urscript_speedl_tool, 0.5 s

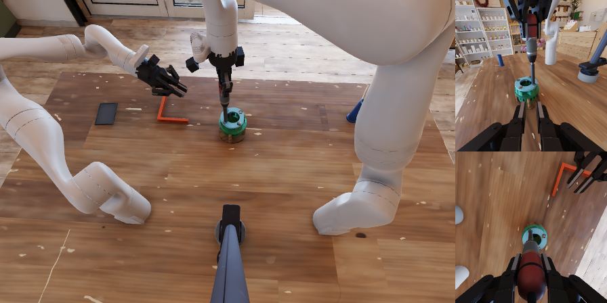R -11 514 481, 1 100 1, -20 0 98, 32. L -172 614 559, 87 34 -37, -41 6 -91, 17. Camera 806, 0 89 45, 100 0 0

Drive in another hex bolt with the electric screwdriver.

speedl(in_tool([0.000, -0.002, 0.007, 0.00, 0.00, 0.00]), a=5) # right
rq_move(255) # right
speedl(in_tool([0.000, 0.000, 0.000, 0.00, 0.00, 0.00]), a=5) # left
rq_move(205) # left
